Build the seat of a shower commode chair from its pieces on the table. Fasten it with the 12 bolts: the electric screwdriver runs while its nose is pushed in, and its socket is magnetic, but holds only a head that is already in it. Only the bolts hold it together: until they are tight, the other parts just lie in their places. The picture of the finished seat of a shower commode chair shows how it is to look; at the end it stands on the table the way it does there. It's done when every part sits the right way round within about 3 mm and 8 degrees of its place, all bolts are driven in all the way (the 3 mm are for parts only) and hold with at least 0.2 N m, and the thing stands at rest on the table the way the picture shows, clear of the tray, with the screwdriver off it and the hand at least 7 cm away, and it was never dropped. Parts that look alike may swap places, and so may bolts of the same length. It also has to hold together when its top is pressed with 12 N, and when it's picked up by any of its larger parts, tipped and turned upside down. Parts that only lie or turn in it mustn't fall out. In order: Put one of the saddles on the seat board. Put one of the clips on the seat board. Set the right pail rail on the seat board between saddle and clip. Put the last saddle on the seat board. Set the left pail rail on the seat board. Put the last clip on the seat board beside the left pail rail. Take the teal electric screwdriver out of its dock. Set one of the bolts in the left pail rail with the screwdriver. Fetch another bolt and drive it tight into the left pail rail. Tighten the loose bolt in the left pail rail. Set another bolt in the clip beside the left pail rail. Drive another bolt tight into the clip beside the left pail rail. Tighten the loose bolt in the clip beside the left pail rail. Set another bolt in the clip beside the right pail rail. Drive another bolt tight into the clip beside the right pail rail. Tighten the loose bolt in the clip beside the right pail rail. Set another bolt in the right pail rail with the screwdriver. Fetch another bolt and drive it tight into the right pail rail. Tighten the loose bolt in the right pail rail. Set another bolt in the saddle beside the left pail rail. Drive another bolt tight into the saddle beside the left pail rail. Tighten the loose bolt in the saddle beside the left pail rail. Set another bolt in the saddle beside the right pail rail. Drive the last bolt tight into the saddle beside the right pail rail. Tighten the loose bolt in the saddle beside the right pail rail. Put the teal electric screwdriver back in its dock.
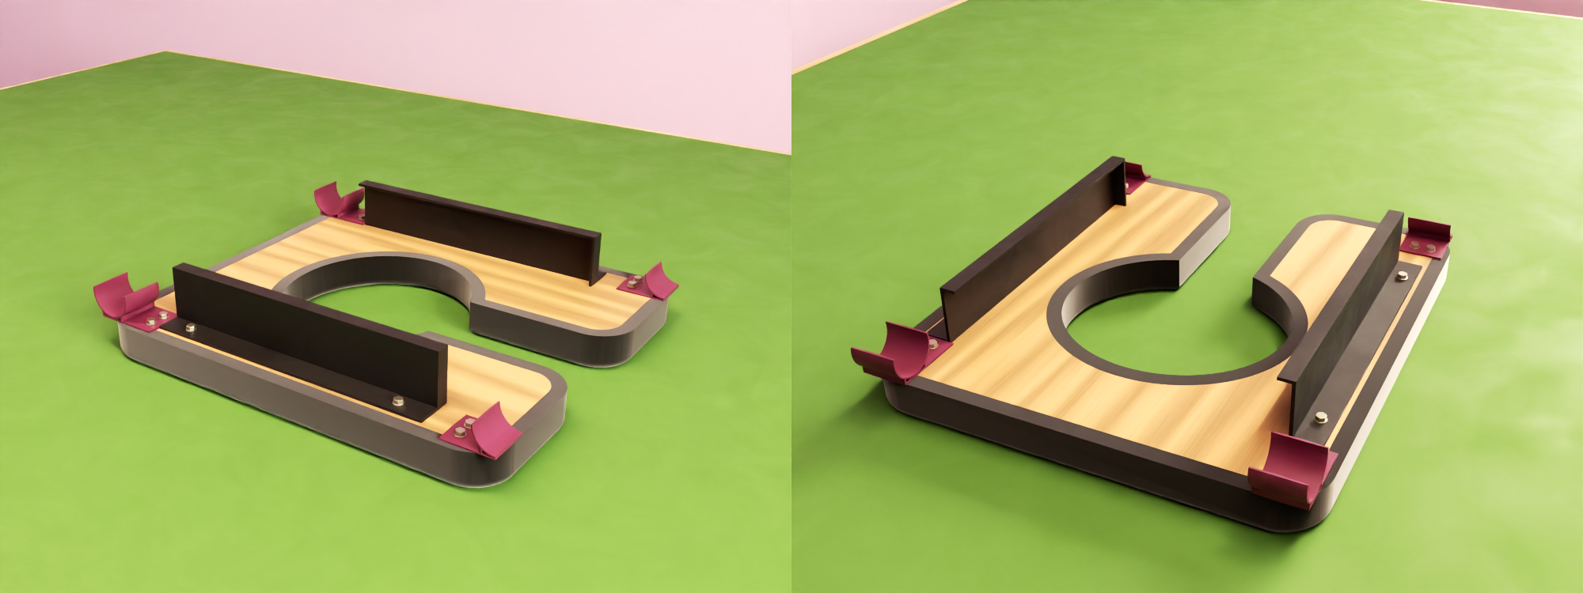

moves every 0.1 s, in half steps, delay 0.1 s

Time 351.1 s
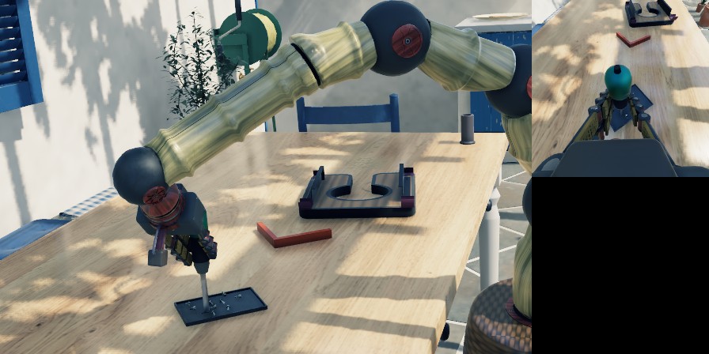C515 R459614564516568572597501478030e543528538

R506484505493504504500
R515482519482514511500
R525484534467526518500
R535494541458534524500
R541500541457540528500
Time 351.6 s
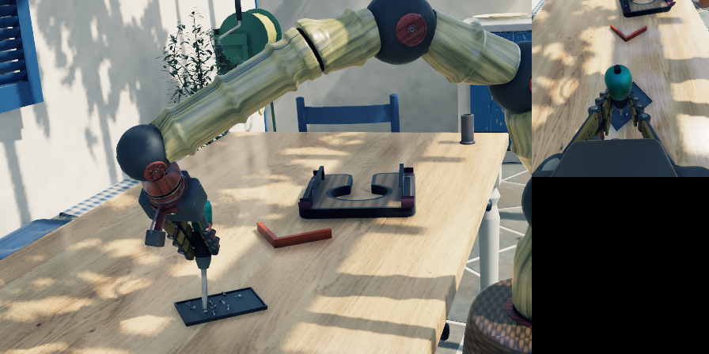C515 R462613569517581557593505465030e550521547

R544506532460542528500
R543508524461544530500
R544514517464548530500
R547518511466550531500
R547522503467550529500
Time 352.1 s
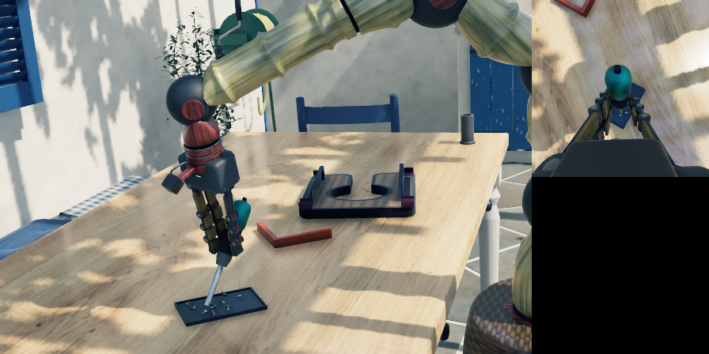C515 R472616576509597522572509431030e565513557

R547522497470550529500
R541520492475546526500
R535516489481540520500
R521508492486524512500
hold
